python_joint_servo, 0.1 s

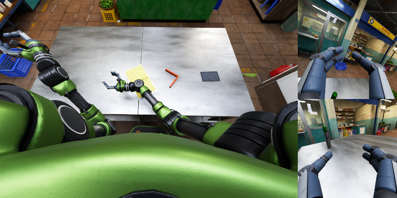R joints -41 16 69 93 -59 -6, 487 322 880, 50 87 0, 87 -50 0, 75, tips 0 -47 146, 12 46 147, -12 46 147. L joints 40 2 136 11 -29 87, 432 612 1227, 24 95 22, 91 -29 28, 19, tips 0 19 145, 12 -18 146, -12 -17 146. Torso joints 560. Base. Camera 87 5 1539, 36 2 -93, 6 -100 0
right.servo_j([-0.722, 0.271, 1.206, 1.626, -1.027, -0.107])
right.gripper.move(0.075)
right.move_thumb(0.000, -0.047, 0.146)
right.move_index(0.012, 0.046, 0.147)
right.move_middle(-0.012, 0.046, 0.147)
left.servo_j([0.706, 0.037, 2.381, 0.193, -0.501, 1.512])
left.gripper.move(0.019)
left.move_thumb(0.000, 0.019, 0.145)
left.move_index(0.012, -0.018, 0.146)
left.move_middle(-0.012, -0.017, 0.146)
torso.move(0.560)
base.move(0.000, 0.000, 0.000)

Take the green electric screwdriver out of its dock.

right.servo_j([-0.722, 0.272, 1.205, 1.626, -1.028, -0.107])
right.gripper.move(0.076)
base.move(0.000, 0.006, 0.000)
